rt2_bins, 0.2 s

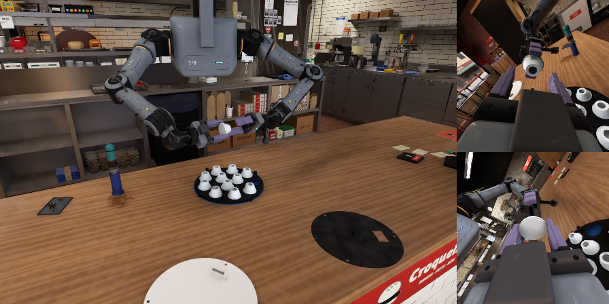R 460 -1 261, -37 93 0, 66 26 -71, 54. L 439 54 260, 38 -93 0, -66 -27 -71, 72. Base. Camera 1487 -199 597, -90 20 -38, 21 98 0

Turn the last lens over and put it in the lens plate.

0 128 128 128 128 128 128 153 132 115 128 128 128 128 60 128 128 128
